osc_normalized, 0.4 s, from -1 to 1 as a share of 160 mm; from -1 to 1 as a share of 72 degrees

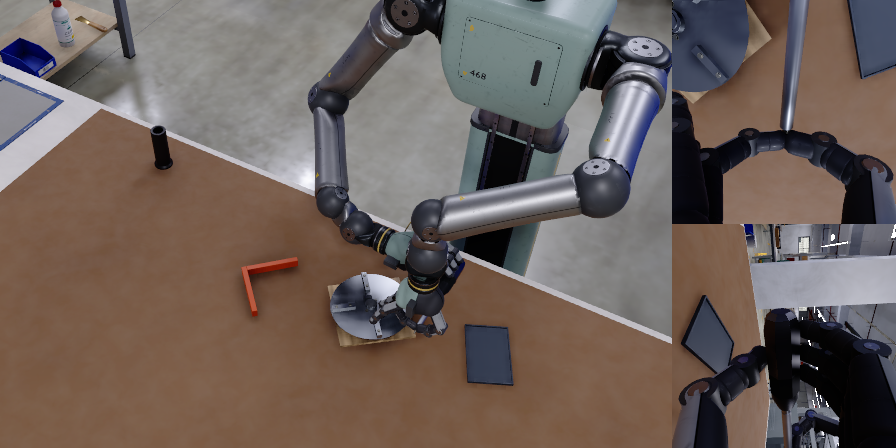R 382 31 135, 6 100 0, -3 0 100, 23, tips 0 -21 145, 23 20 146, 0 19 146, -23 18 147. L 554 31 132, 1 1 -100, 3 100 1, 0, tips 0 9 129, 23 -88 141, 0 -5 130, -23 -84 142. Base. Camera 1499 333 1477, -61 -32 -73, -48 88 2

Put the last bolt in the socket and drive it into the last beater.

[0.000, 0.002, 0.003, 0.000, 0.000, 0.000, 0.88, 0.000, 0.000, 0.000, 0.000, 0.000, 0.000, 0.000, 0.000, 0.000, 0.000, 0.000, 0.000, -0.015, 0.003, -0.001, 0.000, 0.000, 0.000, 1.00, 0.000, 0.000, 0.000, 0.000, 0.000, 0.000, 0.000, 0.000, 0.000, 0.000, 0.000, 0.000, 0.000, 0.000, 0.000]
